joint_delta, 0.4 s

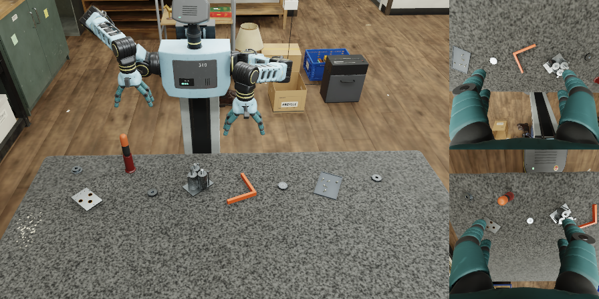R joints -9 143 32 109 -37 85 126, 388 -223 381, 0 0 -100, 0 100 0, 112, tips 19 -66 131, 19 66 131, -19 66 131, -19 -66 131. L joints 109 29 -83 65 -82 111 -52, 549 195 359, 0 0 -100, 0 -100 0, 112, tips 19 66 131, 19 -66 131, -19 -66 131, -19 66 131. Torso joints 655. Base. Camera 1623 109 1146, -77 1 -63, 2 100 0

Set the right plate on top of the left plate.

R500500501500501500501500 L500501500500500500499500 B505407500
